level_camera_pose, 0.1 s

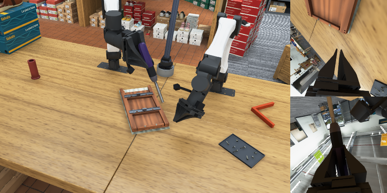R 25 409 754, 74 2 -67, 67 -10 73, 27. L 148 654 747, -44 80 -40, 83 54 16, 9. Camera 725, 2 59 81, 100 -3 0
R506602438574502433567490573027 L537663437456580460583554516009

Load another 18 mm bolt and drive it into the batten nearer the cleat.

R511597445585494447552496585017 L546666431465587464593536496009
